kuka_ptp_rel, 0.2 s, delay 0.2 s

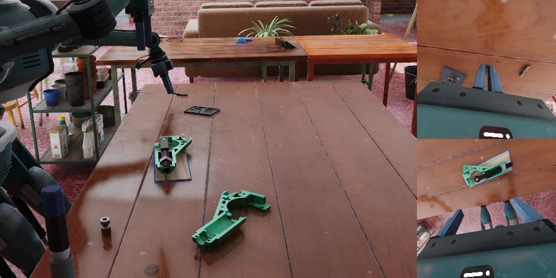R joints 104 6 -73 82 -78 110 -100, 415 31 347, 0 0 -100, 0 -100 0, 110. L joints -5 76 3 72 85 -67 -26, 404 635 55, 31 -3 -95, 10 99 0, 8. Torso joints 353. Base. Camera 654 -1425 591, -5 94 -34, 100 4 -2

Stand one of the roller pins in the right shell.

R: PTP_REL {A1 -0.01, A2 0.07, A3 0.02, A4 0.09, A5 0.01, A6 -0.01, A7 0.02}
L: PTP_REL {A1 12.31, A2 -4.56, A3 -8.16, A4 1.29, A5 -6.99, A6 -11.82, A7 7.25}
L: GRIP(0.0)
